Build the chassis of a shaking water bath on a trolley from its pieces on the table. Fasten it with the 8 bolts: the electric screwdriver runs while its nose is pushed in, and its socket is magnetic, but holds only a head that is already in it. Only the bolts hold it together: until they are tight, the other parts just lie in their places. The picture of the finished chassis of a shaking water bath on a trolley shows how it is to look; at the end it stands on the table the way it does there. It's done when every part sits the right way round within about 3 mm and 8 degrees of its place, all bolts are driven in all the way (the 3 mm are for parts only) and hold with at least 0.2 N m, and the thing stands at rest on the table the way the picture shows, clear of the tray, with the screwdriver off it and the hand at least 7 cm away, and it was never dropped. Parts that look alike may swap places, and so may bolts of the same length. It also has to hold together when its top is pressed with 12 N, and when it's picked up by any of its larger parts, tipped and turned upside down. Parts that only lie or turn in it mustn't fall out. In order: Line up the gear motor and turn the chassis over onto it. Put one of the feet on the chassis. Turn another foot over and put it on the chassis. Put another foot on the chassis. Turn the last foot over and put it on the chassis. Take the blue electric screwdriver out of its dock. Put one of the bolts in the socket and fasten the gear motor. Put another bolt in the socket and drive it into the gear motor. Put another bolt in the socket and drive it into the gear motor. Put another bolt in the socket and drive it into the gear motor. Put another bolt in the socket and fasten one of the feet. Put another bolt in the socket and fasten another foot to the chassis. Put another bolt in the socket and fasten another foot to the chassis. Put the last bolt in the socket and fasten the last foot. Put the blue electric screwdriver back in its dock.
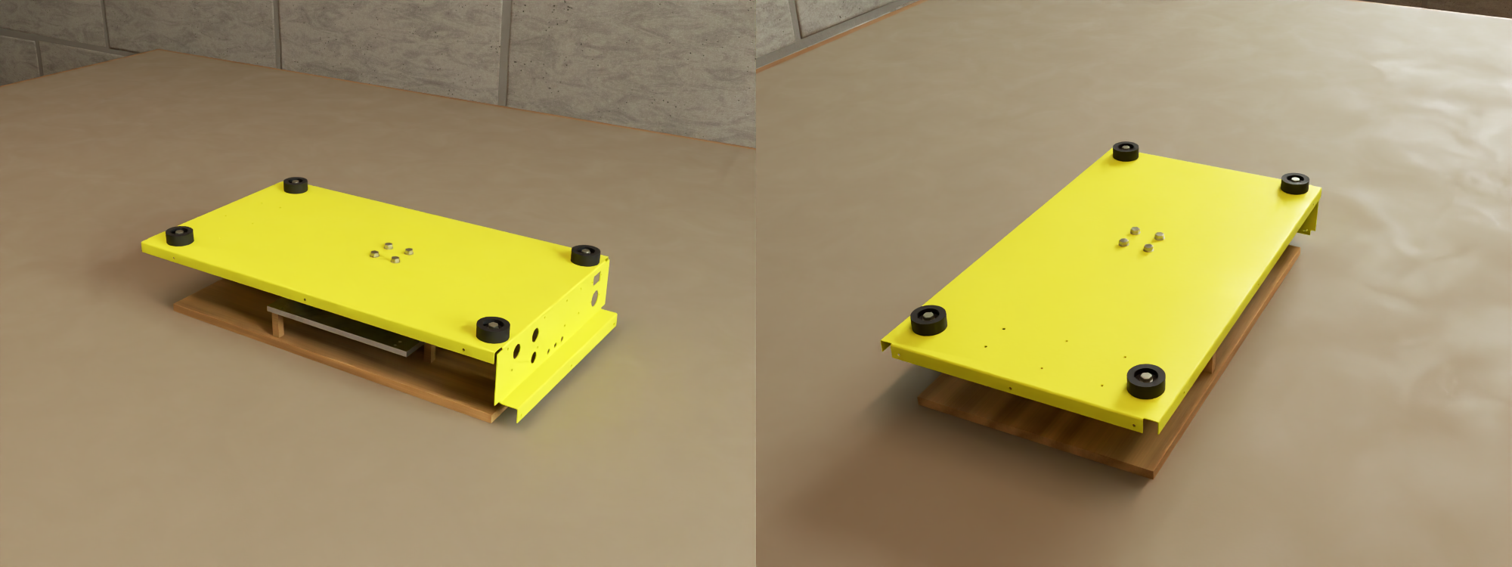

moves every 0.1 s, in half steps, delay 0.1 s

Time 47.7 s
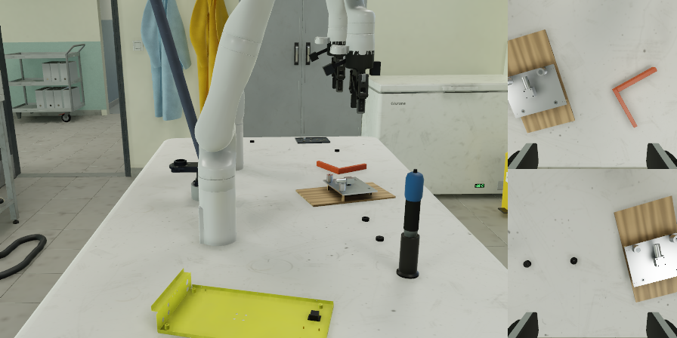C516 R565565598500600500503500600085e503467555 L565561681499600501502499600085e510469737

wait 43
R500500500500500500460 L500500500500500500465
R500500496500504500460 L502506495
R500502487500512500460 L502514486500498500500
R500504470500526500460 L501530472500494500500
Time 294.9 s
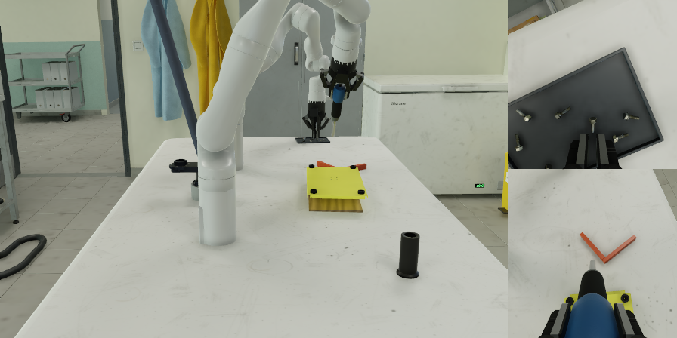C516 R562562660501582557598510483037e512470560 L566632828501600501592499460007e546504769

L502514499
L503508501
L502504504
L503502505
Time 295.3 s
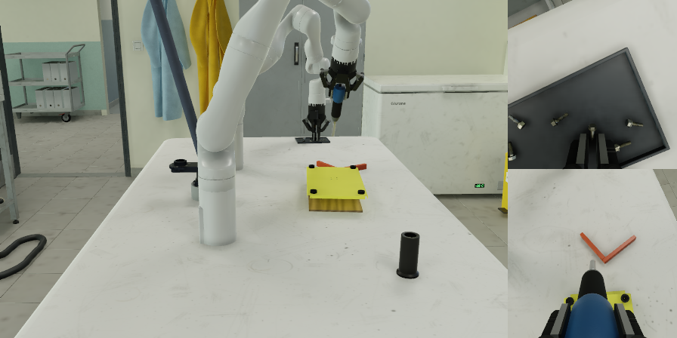C516 R562562660501582557598510483037e512470560 L566634828501600501592499460007e546506770

L503502505
L503504505
L502506504
L502506504
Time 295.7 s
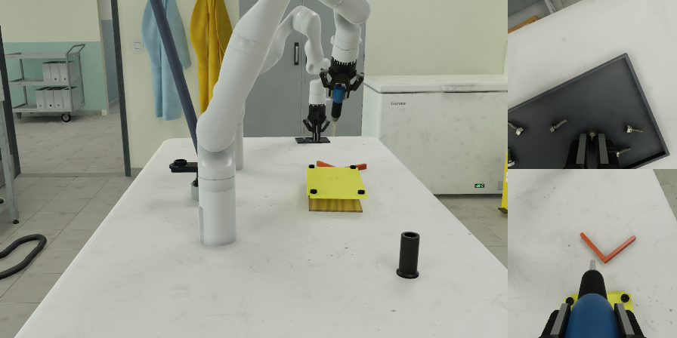C516 R562562660501582557598510483037e512470560 L567634829501600501592499460007e547506770

hold
L499508503500500500495
hold
hold
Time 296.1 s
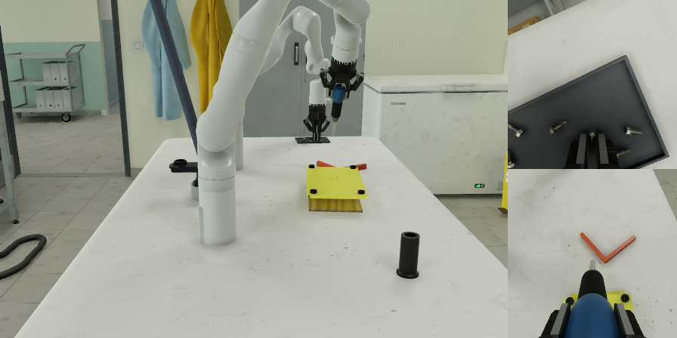C516 R562562660501582557598510483037e512470560 L567634830501600501592499460005e547507770

hold
L499506498
hold
L499502498
L499492494500502500500
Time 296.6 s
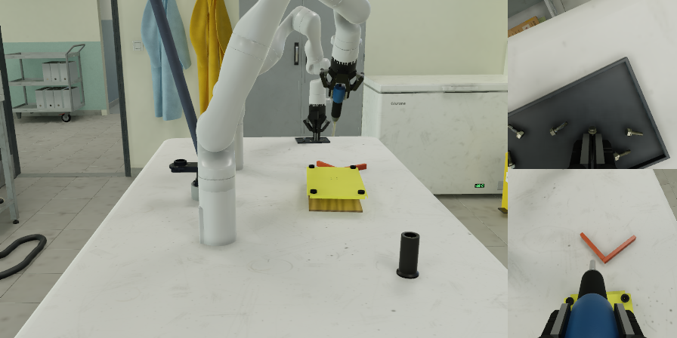C516 R562562660501582557598510483037e512470560 L567634830501600501592499460002e547507771

L499478485498508501500
L500468466495522498500
L498472440490536498500
L493480422486546498500
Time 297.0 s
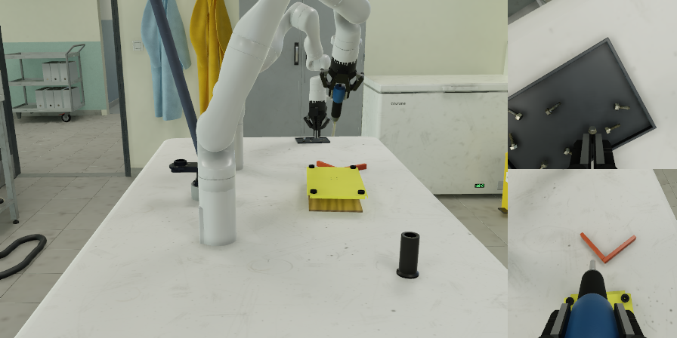C516 R562562660501582557598510483037e512470560 L567629822502600497584497447002e543501768

L494482415485550497500e477468483
L494484411484554495500
L496486403483558493500
L497486400482558491500
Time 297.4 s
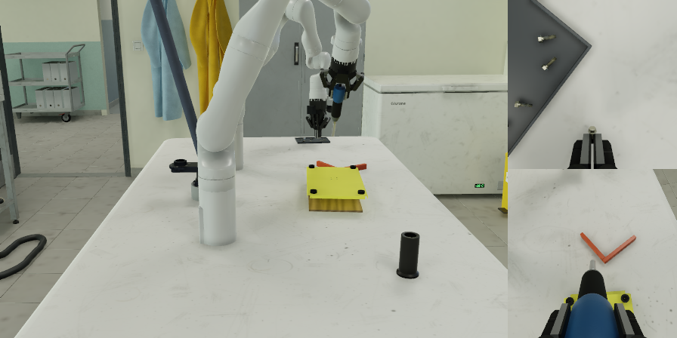C516 R562562660501582557598510483037e512470560 L566626803501599485556487418002e537494764

L497486400480558488500
L497486400481558485500
L498484402483558484500
L498482397482558482500
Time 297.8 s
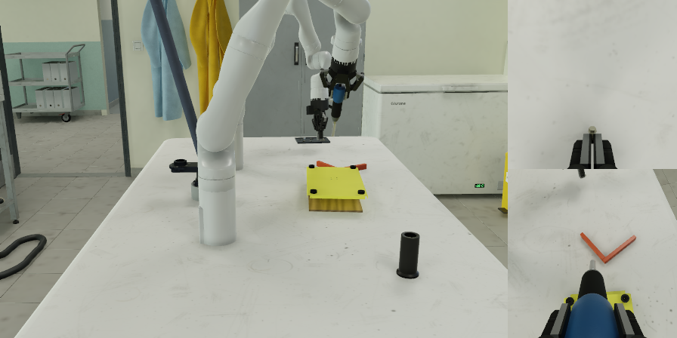C516 R562562660501582557598510483037e512470559 L566623781501596471513471405002e531488763

L495482396481556481500
L498482397481556481500
L503484397482556478500
L502486400481554476500
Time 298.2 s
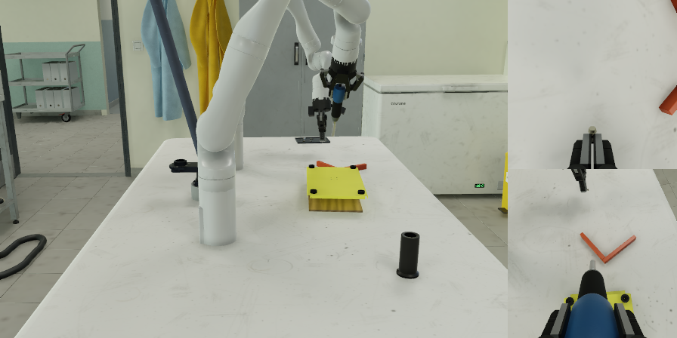C516 R562562660501582557598510483037e512470560 L567620759500591458468461414002e526485763

L501486402482552473500
L499486403481552472500
L497486404482552469500e490500512
L497488407482548469500
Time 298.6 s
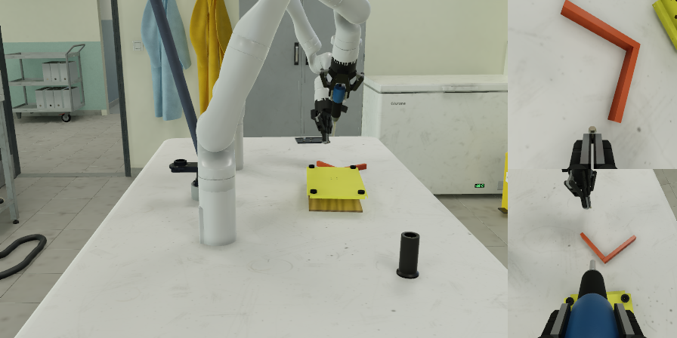C516 R562562660501582557598510483037e512470559 L567617737499585447429462440002e523484765

L496488410482544469500
L494488411482544469500
L496488405481546465500
L497486404482544462500
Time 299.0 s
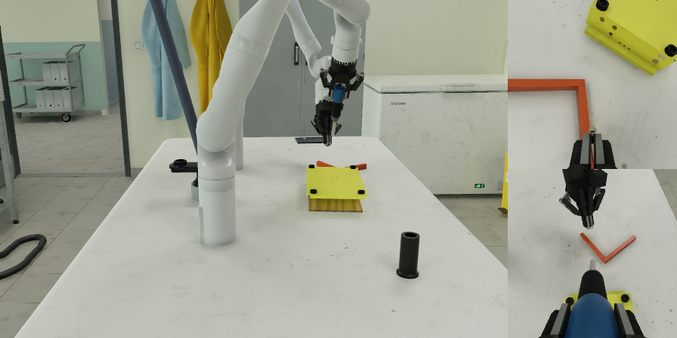C516 R562562660501582557598510483037e512470559 L566614716499577437406477474002e522486769

L497484407483542464500
L498484427486534469500
L497488447489524479500
L499492471492512489500
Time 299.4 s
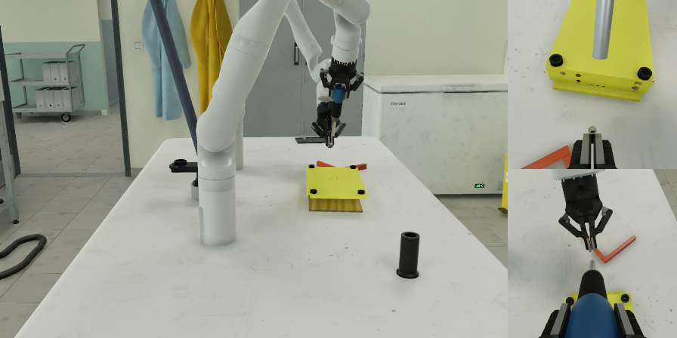C516 R562562660501582557598510483037e512470560 L565610699498571430400498501002e524489774

hold
hold
hold
hold
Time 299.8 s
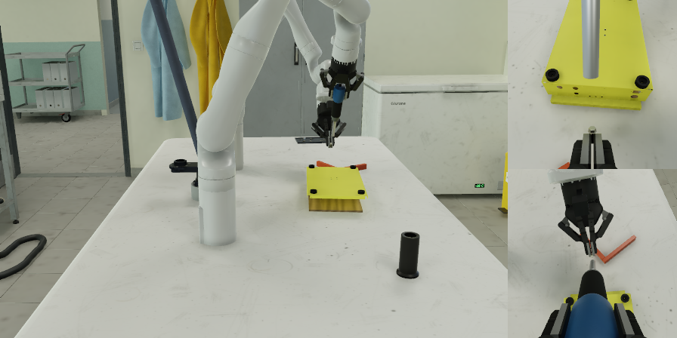C516 R562562660501582557598510483037e512470559 L565610698498570428400499502002e524490775

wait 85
R500506504
R500514513
R499526521
R500530527
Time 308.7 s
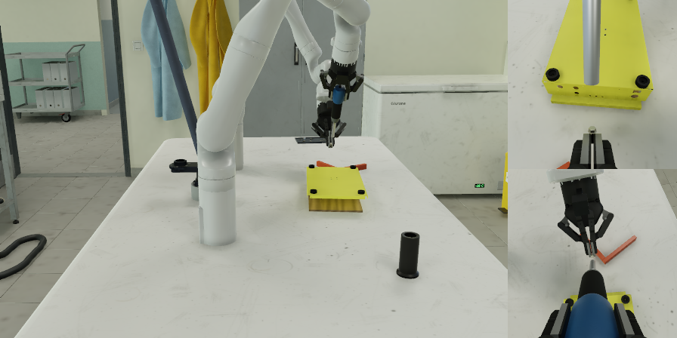C516 R562565662501582557598511483037e514471561 L565610698498570428400499502002e524490775

R500530525
R499518516
R499508507 L500498500
R500506504
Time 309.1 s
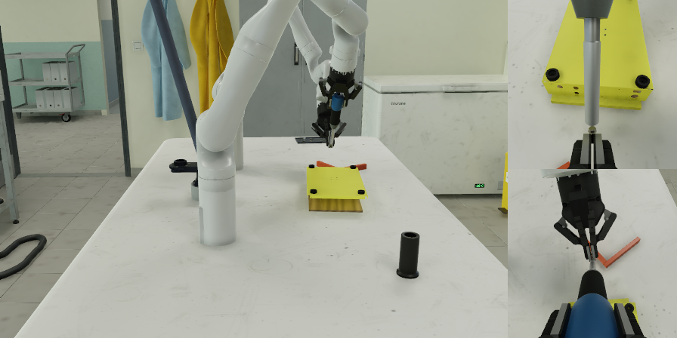C516 R562570667501582557598510483037e518473564 L565610698498570428400499502002e524490775

R497504504
R497502504
hold
hold
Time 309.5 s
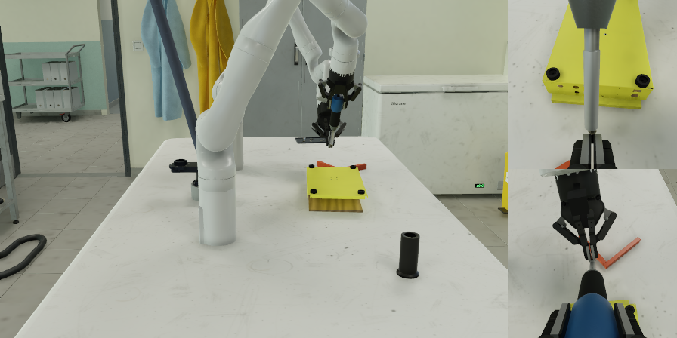C516 R562571667502582557598510483037e518473564 L565610698498570429400499502002e524490775

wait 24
R497502504501500502500
R497502506
R497502508
hold
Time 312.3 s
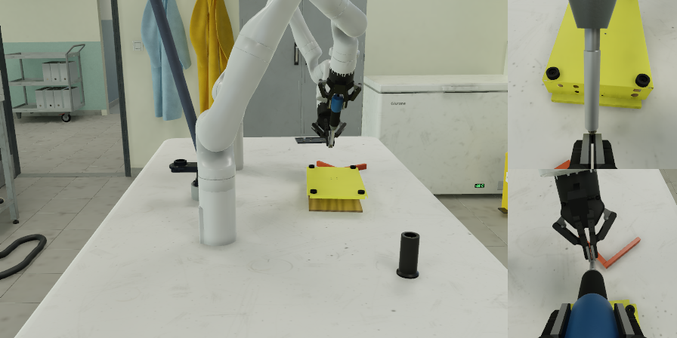C516 R562571668501582557598510482037e518473565 L565610698498570429400499502002e524490775

R499502503502508508500
R498502501502524517500
R499502503501532524500
R499502503500536527500
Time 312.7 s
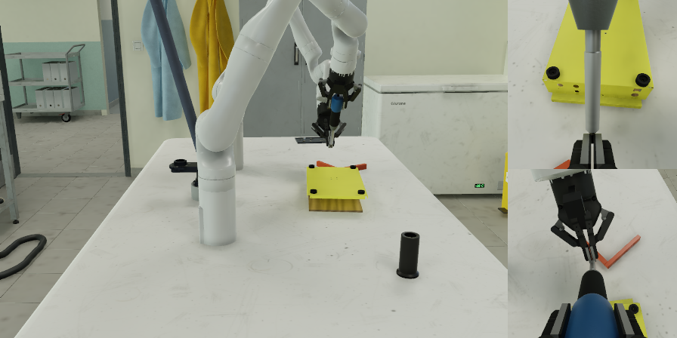C516 R562571668501582557594518471037e517473566 L565610698498570429400499502002e524490775

R499502503500536527500
R498502501501536524500
R498502501501536524500
R501502502500536527500
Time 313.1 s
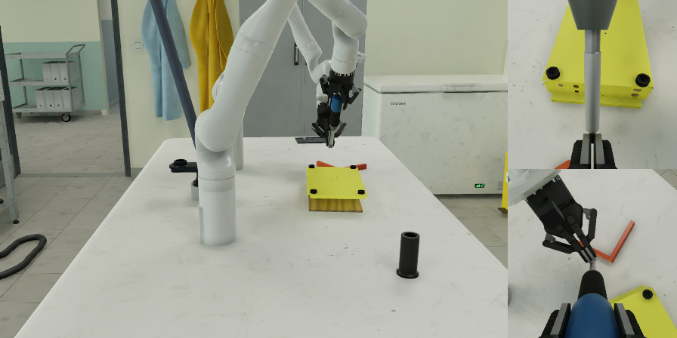C516 R562571668501582557578535448037e515472568 L565610698498570429400499502002e524490775

R501502502500536527500
R500502500501536524500
R498502501501536524500
R498500501500534525500
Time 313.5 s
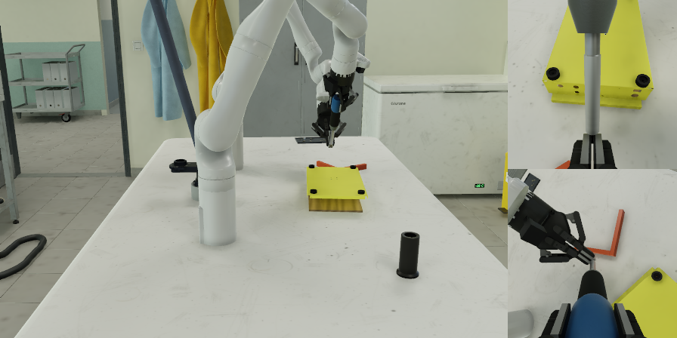C516 R563571668501582558553548431037e514472569 L565610698498570429400499502002e524490775

R498500501500534527500
R498502501502536526500
R496500502501522515500
R497500504499500503500
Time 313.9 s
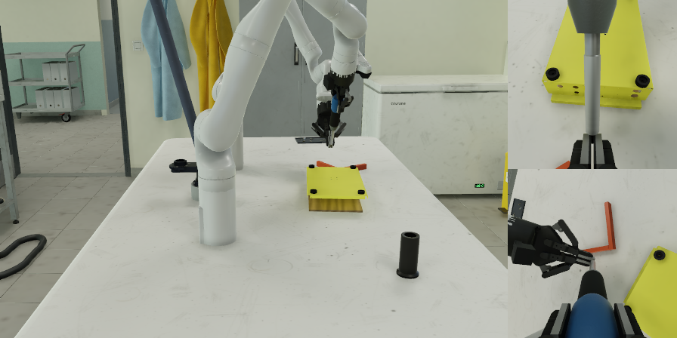C516 R563571668501582558525556421037e512471571 L565610698498570429400499502002e524490775

R497500504499488494500
R497502504501486493500
R497502504502490495500
R497502504
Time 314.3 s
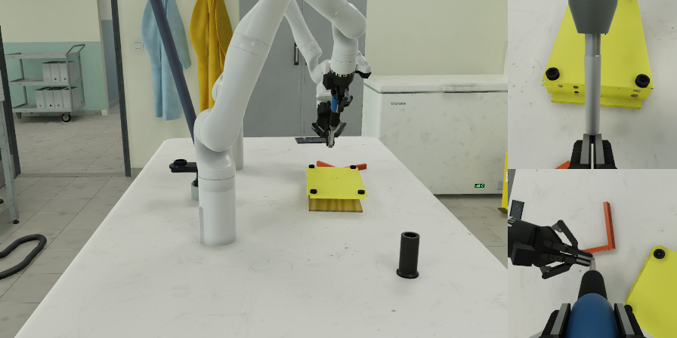C516 R563571668501582557532554422037e512471571 L565610698498570429400499502002e524490775

hold
hold
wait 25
R497502504502496499500
R500504504501492497500
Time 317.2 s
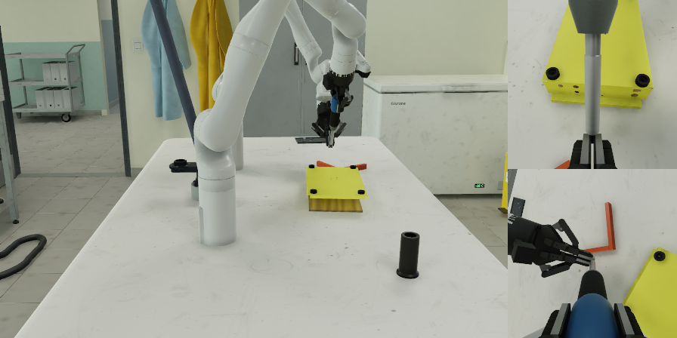C516 R563571668501582557534553422037e512471571 L565610698498570429400499502002e524490775

R500504504502482490500
R497504504501470481500
R496502502501464477500
R497502504500464475500
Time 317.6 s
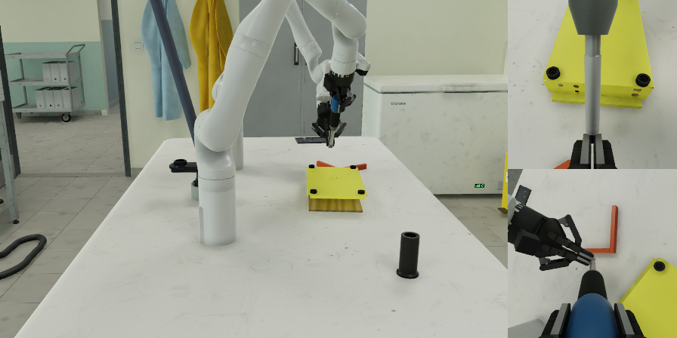C516 R563571669501582557554548430037e514472570 L565610698498570429400499502002e524490775

R497502504500464475500
R498502501500462475500
R501502502501462477500
R501502502501464477500
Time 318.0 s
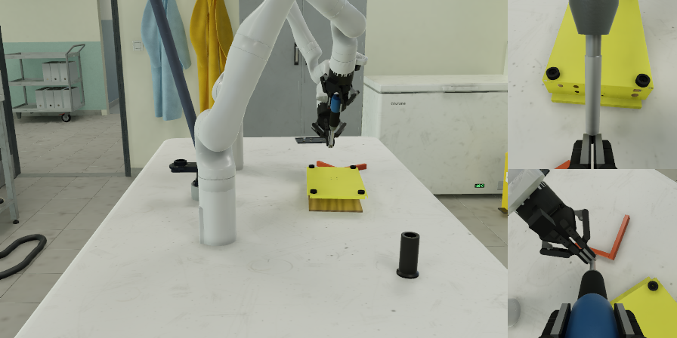C516 R562571668501582557578535448037e516472568 L565610698498570429400499502002e524490775

R499500503500462475500
R496502502500462475500
R498504501501464477500
R498502501501464477500
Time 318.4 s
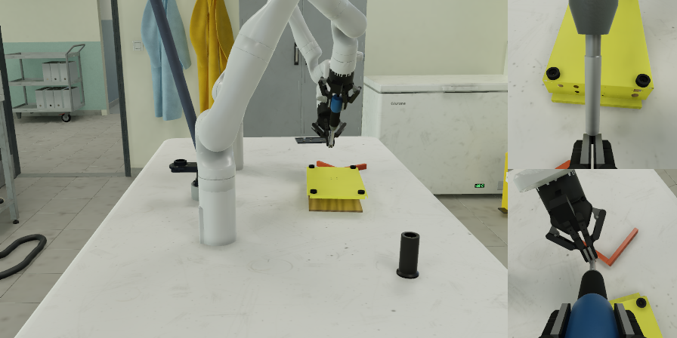C516 R562571668501582557594518471037e517473566 L565610698498570429400499502002e524490775

hold
R499502503500498500500
R500502504501510506500
R500504504500512509500
